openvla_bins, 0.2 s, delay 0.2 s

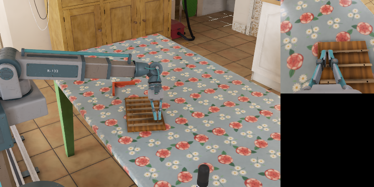R 81 112 1561, 6 99 -14, -100 5 -7, 6. Base. Camera 914, -2 -87 -50

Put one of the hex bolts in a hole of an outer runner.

128 130 129 128 128 128 9 128 128 128
